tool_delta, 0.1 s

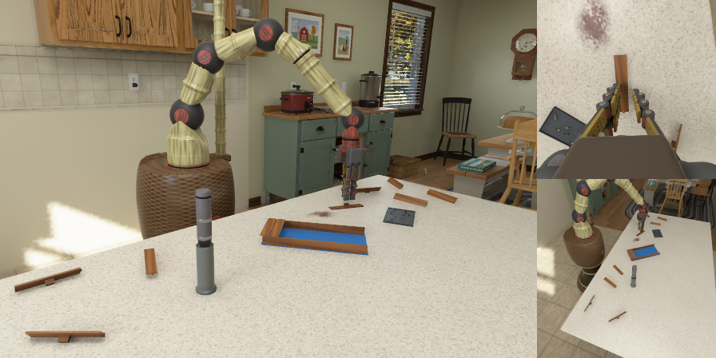R 302 423 1341, 0 100 0, -32 0 95, 22. Base. Camera 474, 0 27 96, 100 -2 0

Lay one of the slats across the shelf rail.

R502497503
